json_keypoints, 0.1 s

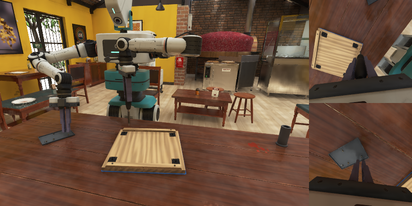R 435 -179 40, 24 9 -97, -35 94 0, 10. L 309 112 195, -1 2 -100, -77 -64 0, 30. Base. Camera 1078 443 440, -92 -23 -31, -24 97 1
{"right": {"points": [406.0, -190.1, 155.6, 440.4, -193.4, 39.7, 429.8, -165.2, 39.7]}, "left": {"points": [310.5, 110.3, 314.5, 289.9, 96.3, 194.5, 328.2, 128.4, 194.5]}, "base": [0.0, 0.0, 0.000]}

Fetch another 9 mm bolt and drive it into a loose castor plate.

{"right": {"points": [405.5, -190.2, 154.6, 439.9, -193.4, 38.7, 429.2, -165.2, 38.7]}, "left": {"points": [310.9, 109.3, 314.9, 301.9, 105.4, 194.9, 317.2, 118.2, 195.0]}}
